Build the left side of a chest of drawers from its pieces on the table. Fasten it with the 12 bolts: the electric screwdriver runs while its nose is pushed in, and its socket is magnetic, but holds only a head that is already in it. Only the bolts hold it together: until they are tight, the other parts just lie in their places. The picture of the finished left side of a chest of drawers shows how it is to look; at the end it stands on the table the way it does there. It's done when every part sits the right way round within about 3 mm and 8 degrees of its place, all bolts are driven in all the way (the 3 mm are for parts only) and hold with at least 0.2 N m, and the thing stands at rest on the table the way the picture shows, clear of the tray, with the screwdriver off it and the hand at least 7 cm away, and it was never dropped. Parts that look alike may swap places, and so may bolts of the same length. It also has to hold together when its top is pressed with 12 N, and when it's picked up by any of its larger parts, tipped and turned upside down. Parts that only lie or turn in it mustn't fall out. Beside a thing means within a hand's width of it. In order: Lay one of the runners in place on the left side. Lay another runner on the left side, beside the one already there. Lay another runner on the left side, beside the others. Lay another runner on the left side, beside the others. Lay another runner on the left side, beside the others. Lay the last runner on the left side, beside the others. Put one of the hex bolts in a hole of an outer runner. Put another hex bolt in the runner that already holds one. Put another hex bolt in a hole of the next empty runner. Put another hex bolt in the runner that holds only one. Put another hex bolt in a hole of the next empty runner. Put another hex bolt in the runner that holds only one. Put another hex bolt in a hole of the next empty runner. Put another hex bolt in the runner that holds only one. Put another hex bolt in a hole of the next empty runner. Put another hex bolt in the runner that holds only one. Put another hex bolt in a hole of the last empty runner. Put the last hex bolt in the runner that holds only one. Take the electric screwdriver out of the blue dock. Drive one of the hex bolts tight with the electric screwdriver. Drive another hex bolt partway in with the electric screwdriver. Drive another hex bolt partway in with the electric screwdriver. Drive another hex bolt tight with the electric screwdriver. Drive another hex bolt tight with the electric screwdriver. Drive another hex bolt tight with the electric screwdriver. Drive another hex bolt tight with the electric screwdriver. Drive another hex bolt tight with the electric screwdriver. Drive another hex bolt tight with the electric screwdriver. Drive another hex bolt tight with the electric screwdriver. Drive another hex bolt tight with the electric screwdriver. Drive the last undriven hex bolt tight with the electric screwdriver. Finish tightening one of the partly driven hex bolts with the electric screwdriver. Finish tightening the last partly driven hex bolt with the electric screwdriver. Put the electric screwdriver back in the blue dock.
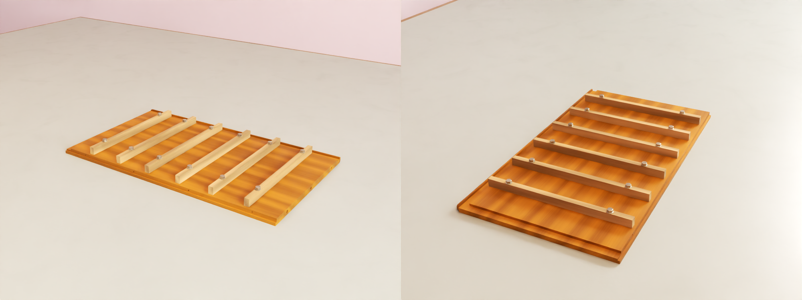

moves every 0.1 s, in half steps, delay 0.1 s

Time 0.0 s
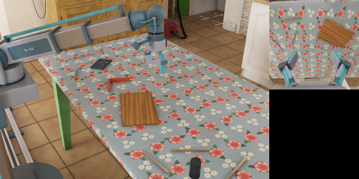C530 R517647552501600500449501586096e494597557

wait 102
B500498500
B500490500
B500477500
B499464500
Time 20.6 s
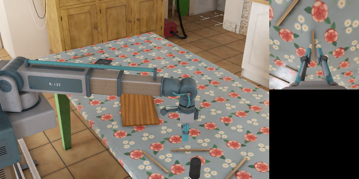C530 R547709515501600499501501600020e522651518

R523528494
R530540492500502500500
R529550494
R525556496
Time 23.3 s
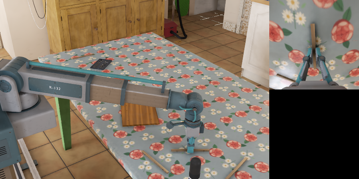C530 R553725514501600500502500600009e529665517

hold
hold
hold
R500504500500500500504
hold
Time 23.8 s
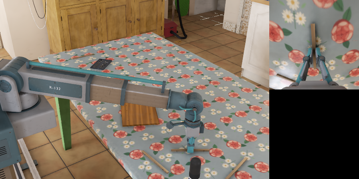C530 R553725514501600500502500600009e529665517

hold
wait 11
R500492500
R499478504
R494458515500498500500
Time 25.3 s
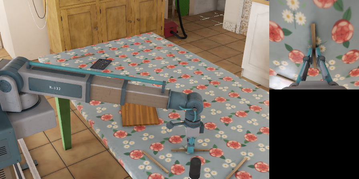C530 R553725514501600500502500600009e529665517

R485444531
R470446557500494500500
R455454578500494500500
R442468596500492500500
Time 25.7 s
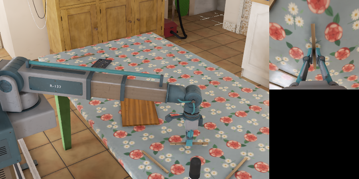C530 R551718519501600500501500600009e527658521

R438478606500490500500
R436486612500490500500
R437490614500490500500
R434492618500490500500
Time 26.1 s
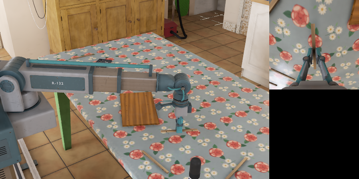C530 R542713535501600499496501600009e517654535

R436492619502490501500
R435494620502490501500
R436494619502490501500
R433496619502490501500
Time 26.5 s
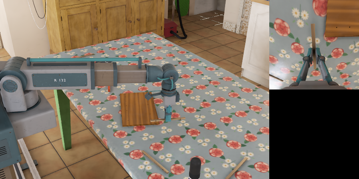C530 R531712555501600499490501599009e506653552

R434498618500490500500
R434500618500490500500
R436498619500490500500
R437498617502490501500
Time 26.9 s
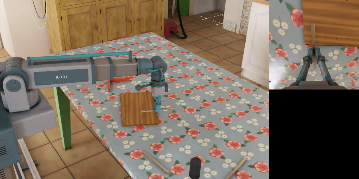C530 R520711575501600499484501599009e496652569

R435496616502490501500
R434496615502490501500
R434496615502490501500
R435496616502490501500
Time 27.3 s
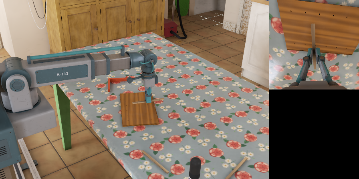C530 R509711595501600499479501598009e487652585

R436496619502490501500
R433496619502490501500
R432496618502490501500
R433498616500490500500
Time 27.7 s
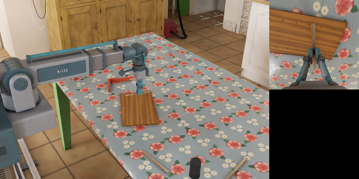C530 R499710615501600499473501596009e478651601

R434498615500490500500
R433498616502490501500
R434498618502490501500
R434498618502490501500
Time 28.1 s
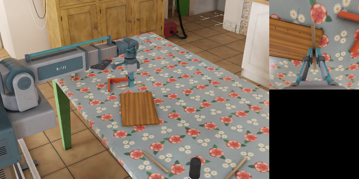C530 R487710634501600499467501595009e469651618

R435496616502490501500
R439496611502490501500
R442496603500490500500
R449496594500492500500
